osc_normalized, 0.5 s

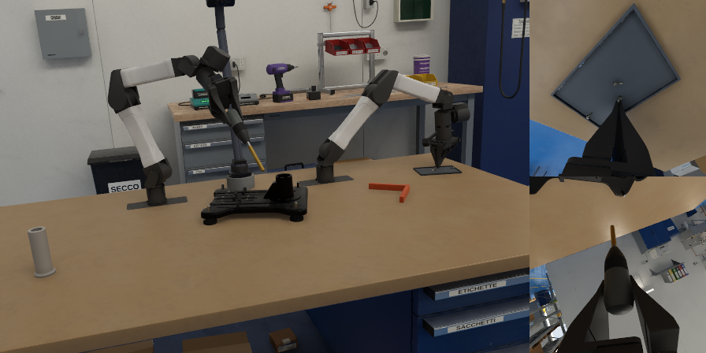R 284 -53 1044, 83 29 -48, -20 95 23, 37. L 101 730 776, -3 10 -99, -92 -39 -1, 1. Camera 1686 -300 1251, -94 22 -26, 24 97 -6

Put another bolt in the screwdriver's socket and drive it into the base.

[0.000, 0.000, 0.000, -0.003, 0.002, 0.002, 0.27, 0.044, -0.006, 0.063, 0.000, -0.009, -0.006, 1.00]
